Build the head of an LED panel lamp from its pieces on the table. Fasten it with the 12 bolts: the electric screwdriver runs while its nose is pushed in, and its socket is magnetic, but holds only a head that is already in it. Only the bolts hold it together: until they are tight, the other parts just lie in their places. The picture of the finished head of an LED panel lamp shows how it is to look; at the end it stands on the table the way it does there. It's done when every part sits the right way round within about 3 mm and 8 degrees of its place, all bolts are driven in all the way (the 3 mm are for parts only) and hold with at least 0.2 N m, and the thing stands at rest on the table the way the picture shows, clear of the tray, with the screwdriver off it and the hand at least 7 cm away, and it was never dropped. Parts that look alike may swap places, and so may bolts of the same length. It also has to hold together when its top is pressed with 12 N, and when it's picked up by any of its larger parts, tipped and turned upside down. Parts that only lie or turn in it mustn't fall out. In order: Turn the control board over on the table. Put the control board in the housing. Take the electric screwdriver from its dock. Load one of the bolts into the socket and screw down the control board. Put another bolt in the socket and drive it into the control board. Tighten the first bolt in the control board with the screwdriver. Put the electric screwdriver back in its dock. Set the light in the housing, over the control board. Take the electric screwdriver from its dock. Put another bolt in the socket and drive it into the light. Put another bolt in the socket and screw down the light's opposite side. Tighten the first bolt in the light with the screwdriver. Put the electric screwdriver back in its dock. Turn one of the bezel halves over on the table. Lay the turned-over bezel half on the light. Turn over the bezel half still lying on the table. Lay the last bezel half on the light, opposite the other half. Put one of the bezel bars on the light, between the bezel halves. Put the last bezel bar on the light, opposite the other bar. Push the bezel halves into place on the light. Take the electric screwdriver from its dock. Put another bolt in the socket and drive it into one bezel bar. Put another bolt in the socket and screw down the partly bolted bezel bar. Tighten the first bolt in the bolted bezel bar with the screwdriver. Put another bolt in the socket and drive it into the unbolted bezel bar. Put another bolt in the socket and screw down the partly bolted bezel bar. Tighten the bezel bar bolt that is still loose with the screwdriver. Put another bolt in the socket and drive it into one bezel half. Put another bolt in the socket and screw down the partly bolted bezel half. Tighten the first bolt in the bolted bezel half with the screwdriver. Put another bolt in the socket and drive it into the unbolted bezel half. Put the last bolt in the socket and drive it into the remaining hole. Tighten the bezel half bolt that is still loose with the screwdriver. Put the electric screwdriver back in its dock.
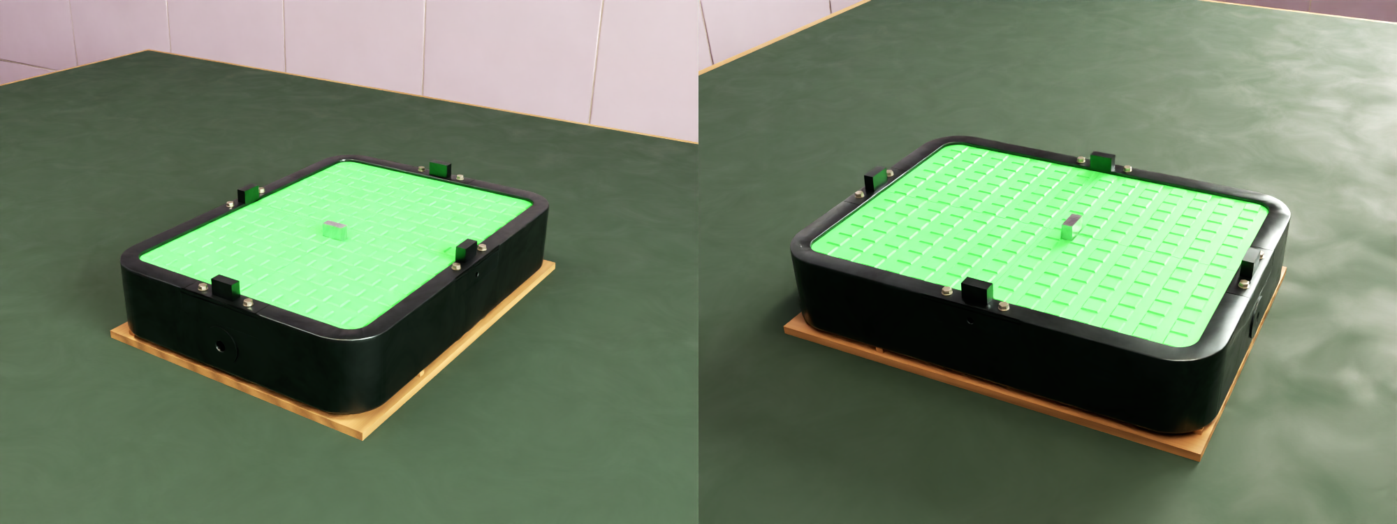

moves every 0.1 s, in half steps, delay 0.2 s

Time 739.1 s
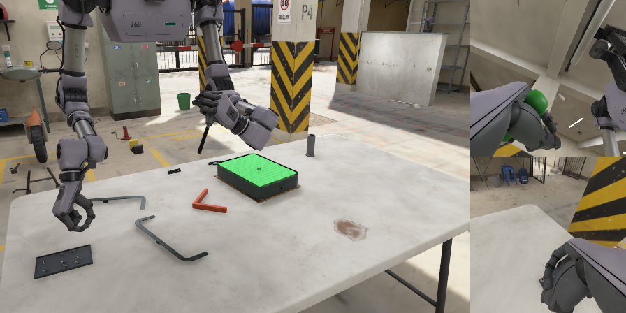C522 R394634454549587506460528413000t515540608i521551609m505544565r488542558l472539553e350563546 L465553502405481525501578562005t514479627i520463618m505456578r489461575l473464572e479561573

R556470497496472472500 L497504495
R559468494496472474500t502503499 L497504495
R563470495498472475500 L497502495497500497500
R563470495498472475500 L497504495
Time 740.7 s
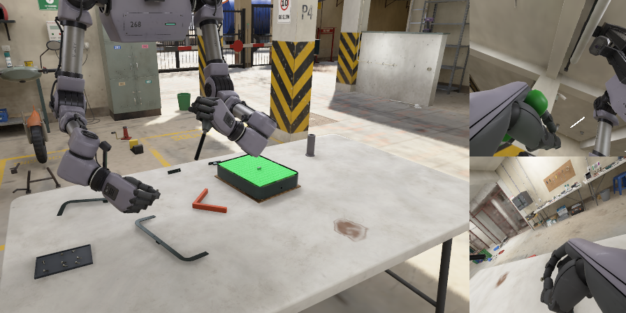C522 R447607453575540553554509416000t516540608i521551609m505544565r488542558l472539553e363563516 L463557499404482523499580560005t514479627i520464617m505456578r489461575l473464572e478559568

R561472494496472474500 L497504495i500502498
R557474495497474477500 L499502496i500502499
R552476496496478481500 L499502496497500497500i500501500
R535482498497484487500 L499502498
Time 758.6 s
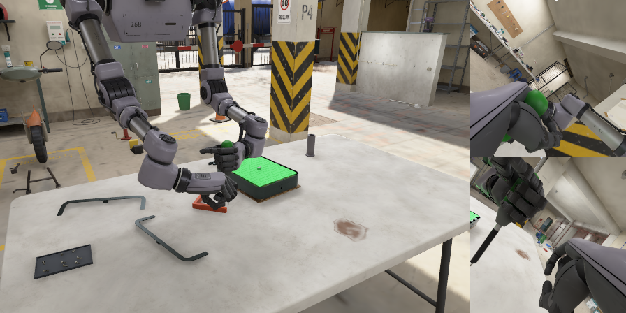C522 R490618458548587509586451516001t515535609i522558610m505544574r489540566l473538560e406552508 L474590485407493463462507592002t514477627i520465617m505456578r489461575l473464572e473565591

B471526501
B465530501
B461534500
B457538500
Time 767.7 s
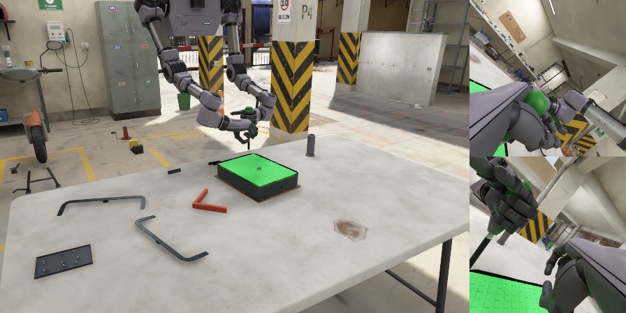C522 R510618592548587510586451516001t515535609i522558610m505544574r489540566l473538560e425552639 L493597619407493463463507592004t514478627i520464618m505456578r489461575l473464572e494564720

L502514499
hold
hold
hold
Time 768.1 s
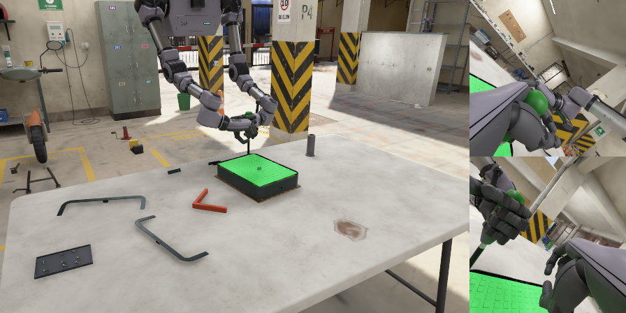C522 R510618592548587510586451516001t515535609i522558610m505544574r489540566l473538560e425552639 L493602619407492464463507593004t514478627i520464618m505456578r489461575l473464572e496564717

hold
hold
hold
hold
hold
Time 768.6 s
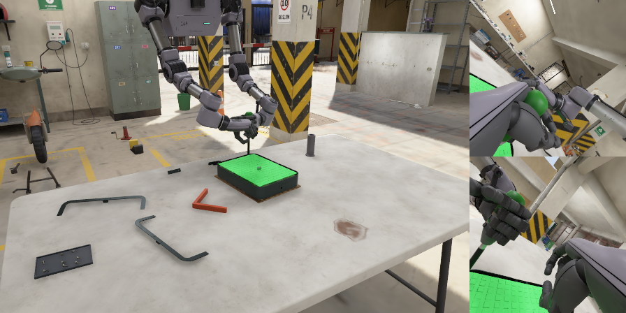C522 R510618592548587510586451516001t515535609i522558610m505544574r489540566l473538560e425552639 L493602619407493464463507593004t514478627i520464618m505456578r489461575l473464572e496564717

hold
hold
L500500500
hold
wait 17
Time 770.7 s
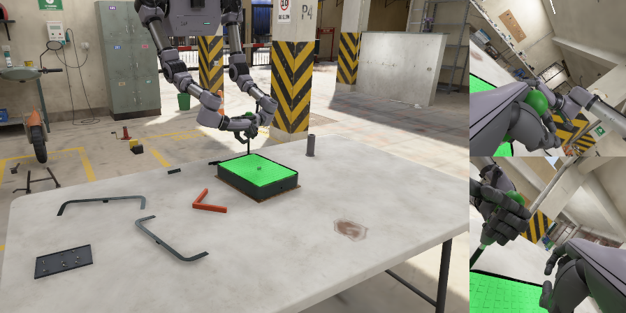C522 R510618592548587510586451516001t515535609i522558610m505544574r489540566l473538560e425552639 L493602619407493464463507593004t514478627i520464618m505456578r489461575l473464572e496564717

hold
hold
hold
hold
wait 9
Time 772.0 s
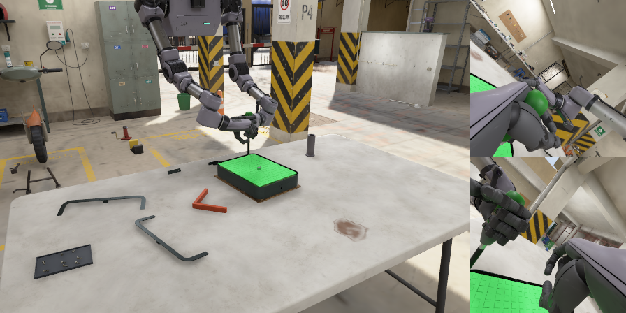C522 R510618592548587510586451516001t515535609i522558610m505544574r489540566l473538560e425552639 L493602619407493464463507593004t514478627i520464618m505456578r489461575l473464572e496564717

hold
hold
hold
B501501500
B502502499
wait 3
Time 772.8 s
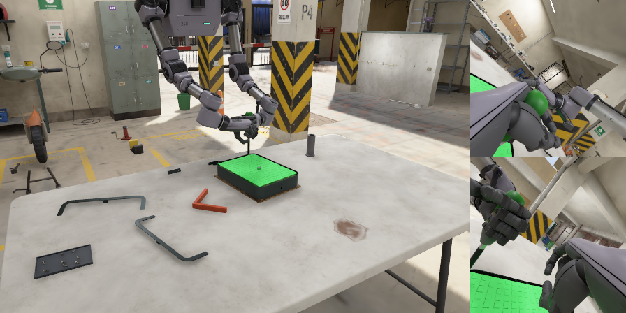C522 R511618592548587510586451516001t515535609i522558610m505544574r489540566l473538560e426552639 L494602619407493464463507593004t514478627i520464618m505456578r489461575l473464572e497564717

hold
hold
hold
hold
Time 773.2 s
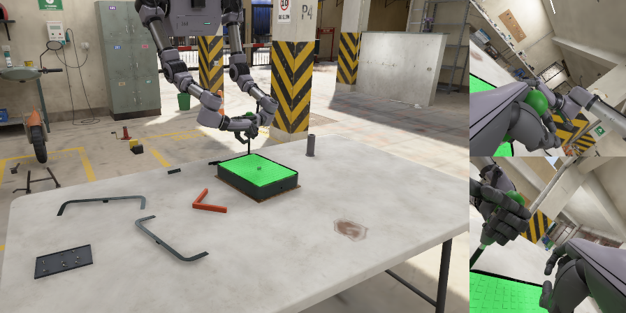C522 R511618592548587510586451516001t515535609i522558610m505544574r489540566l473538560e426552639 L494602619407493464463507593004t514478627i520464618m505456578r489461575l473464572e497564717

hold
hold
hold
hold
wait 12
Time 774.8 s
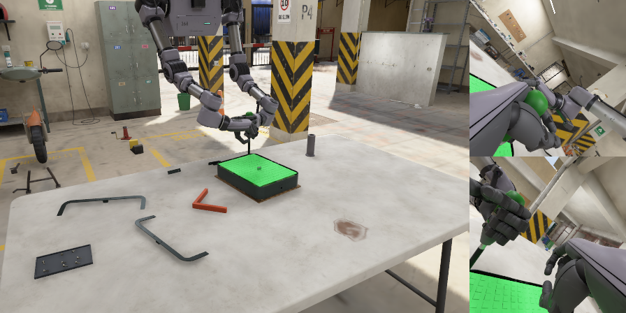C522 R511618592548587510586451516001t515535609i522558610m505544574r489540566l473538560e426552639 L494602619407493464463507593004t514478627i520464617m505456578r489461575l473464572e497564717

Li500502498
hold
Li500501499
Li500499501
hold
Li500501500
Li500502499
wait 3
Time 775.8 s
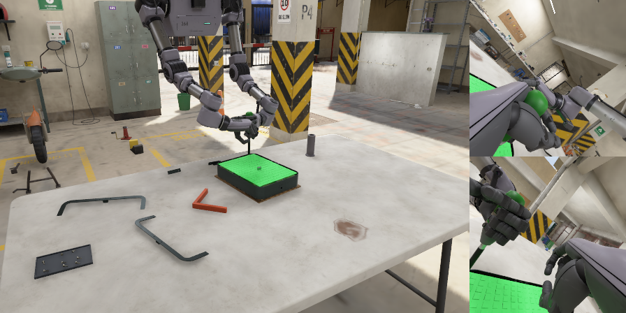C522 R511618592548587510586451516001t515535609i522558610m505544574r489540566l473538560e426552639 L494602619407493464463507593003t514478627i520464617m505456578r489461575l473464572e497564717

hold
hold
hold
hold
hold
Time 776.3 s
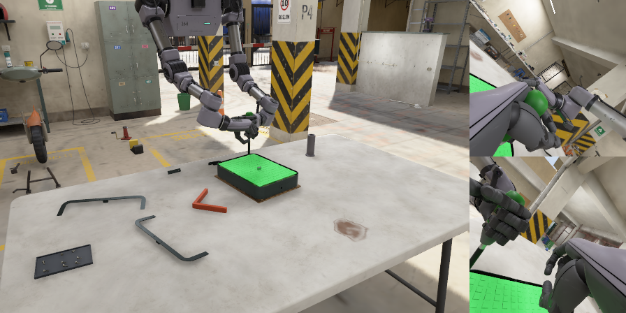C522 R511618592548587510586451516001t515535609i522558610m505544574r489540566l473538560e426552639 L494602619407493464463507593003t514478627i520464617m505456578r489461575l473464572e497564717

hold
hold
hold
hold
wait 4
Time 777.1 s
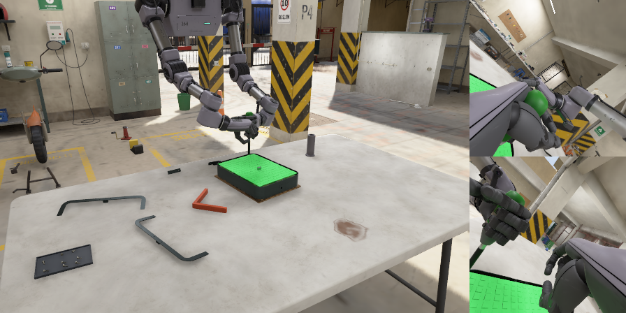C522 R511618592548587510586451516001t515535609i522558610m505544574r489540566l473538560e426552639 L494602619407493464463507593003t514478627i520465617m505456578r489461575l473464572e497564717

Li500501499
hold
R500504500 L500502500
R500508500e500508500 L500508500e500508500
R500510498e500514502 L500510500
R500508500 L500508500
hold
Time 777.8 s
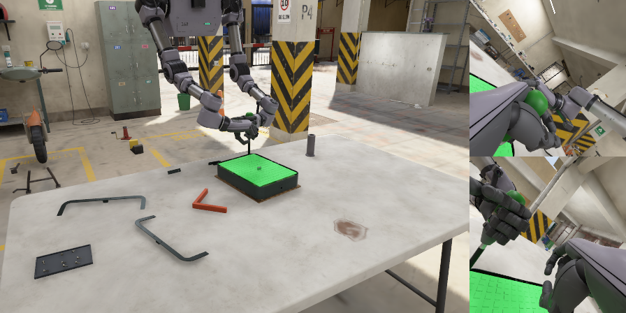C522 R511619592548587510586451516001t515535609i522558610m505544574r489540566l473538560e426553639 L494603619407493464463507593003t514478627i520465617m505455578r489461575l473464572e497565717

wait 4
Li500500501
hold
Li500501499
Li500503498
hold
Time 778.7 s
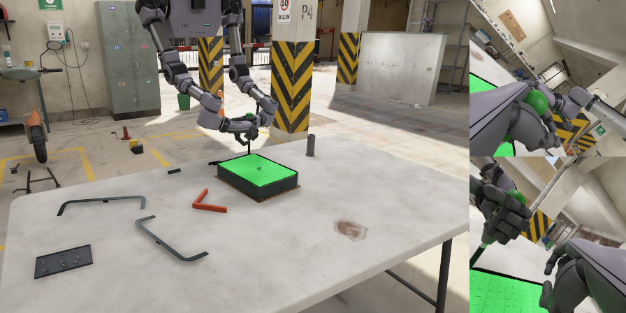C522 R511620592548587510586451516001t515535609i522558610m505544574r489540566l473538560e426554639 L494603618407493464463507593003t514478627i520464617m505456578r489461575l473464572e496566717

Li500501500
hold
Li500501499
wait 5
R500496500 L500498502
R500490500e500490500 L500494502e505490497
R500488500 L500490500
hold
Li500500501
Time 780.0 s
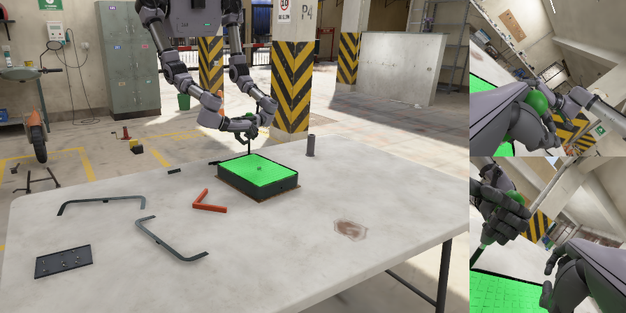C522 R511618592548587510586451516001t515535609i522558610m505544574r489540566l473538560e426552639 L494602619407493464463507593003t514478627i520464617m505455578r489461575l473464572e497564717

R500502502 L500500502
Li500501499
Li500503497
Li500502498
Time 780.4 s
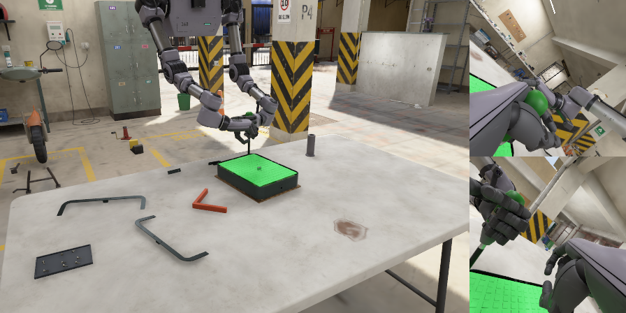C522 R511618592548587510586451516001t515535609i522558610m505544574r489540566l473538560e426553639 L494602619407493464463507593003t514478627i520464617m505455578r489461575l473464572e496564717

Li500500501
Li500499501
Li500501500
Li500502498
hold
Li500501499
Li500500501
Lt500495499i500499501
Li500501500
Lt500496500i500502499
